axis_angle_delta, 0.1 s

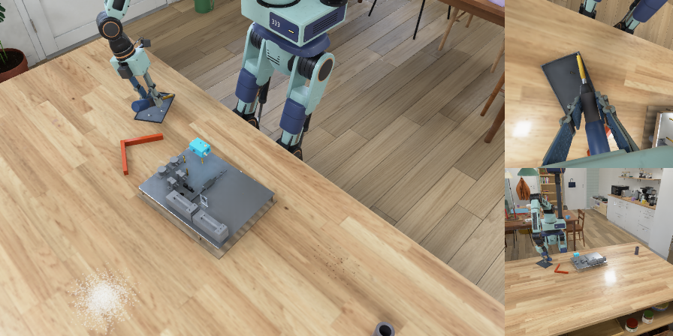R 486 -120 822, -17 21 -96, -44 86 27, 29. Base. Camera 1016 913 1765, -45 -48 -75, -72 69 0

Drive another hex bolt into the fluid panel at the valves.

position: 0.0 0.0 0.0; rotation: 0.90 0.25 0.34 7.8; gripper: 0.0
base: 0.0 0.0 0.0
